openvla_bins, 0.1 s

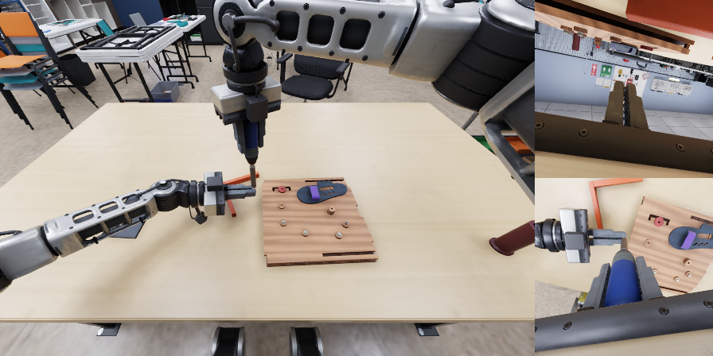R -36 -73 404, -1 67 74, 86 -37 34, 32. L -45 35 518, 96 -3 29, -23 -71 67, 4. Base. Head 0 47. Camera 1249, 0 -68 -73

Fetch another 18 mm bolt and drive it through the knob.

128 129 128 128 128 128 50 128 128 128 128 128 128 0 128 128 128 128 128
